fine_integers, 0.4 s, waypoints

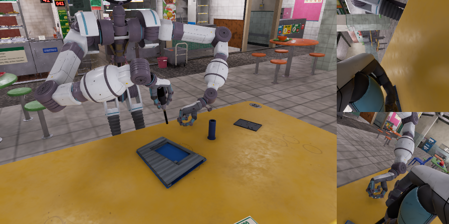R 563 50 1029, -12 16 -98, -38 90 20, 24, tips 20 31 152, 34 74 154, 8 77 154. L 459 231 806, 60 -59 -54, 71 71 0, 0, tips 24 -50 133, 28 -66 135, 9 -55 81. Base. Camera 1529 -368 1458, -83 38 -42, 43 90 -3
56323,5000,102925,6068,-29836,-2847,2413,2042,3063,15244,3390,7354,15386,838,7679,15392,45948,23106,80584,8321,20119,-4509,0,2418,-5045,13294,2773,-6571,13499,892,-5488,8099,0,0,0

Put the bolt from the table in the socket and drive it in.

52069,13068,101521,9294,-28651,-4174,930,2278,5972,14345,3059,5704,14709,755,5794,14408,45928,23101,80618,8322,20113,-4505,0,2430,-5434,13099,2864,-6317,13423,887,-5490,8147,6,-5,-1
